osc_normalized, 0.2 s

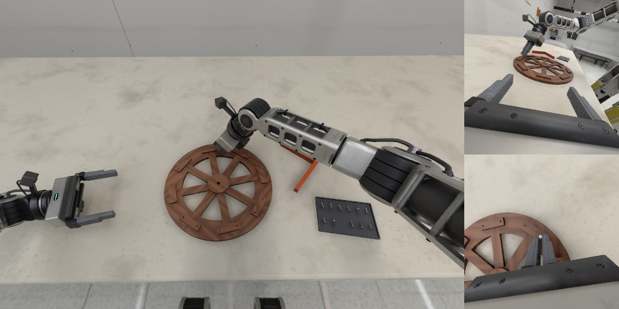R 533 39 36, 26 44 -86, 85 -53 -1, 6. L 355 308 65, 27 -96 -11, -96 -27 0, 109. Base. Head 0 53. Camera 114 0 546, 60 0 -80, 0 -100 0

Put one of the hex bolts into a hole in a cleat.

[0.002, 0.001, -0.006, 0.002, -0.001, 0.036, 1.00, 0.000, 0.000, 0.000, 0.000, 0.000, 0.000, -0.98, 0.000, 0.000, 0.000, 0.000, 0.000]
